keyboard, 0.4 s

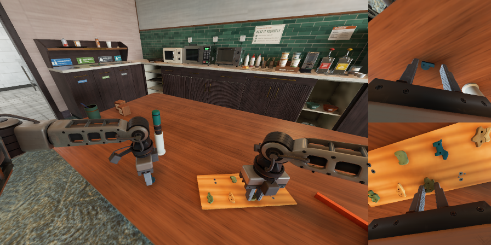R 226 419 239, 0 100 0, 100 0 3, 22. L -134 418 317, 0 100 1, -28 0 96, 51. Base. Head 22 31. Camera 445, 0 51 86, 100 0 0

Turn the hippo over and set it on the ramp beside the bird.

R> f3 x22
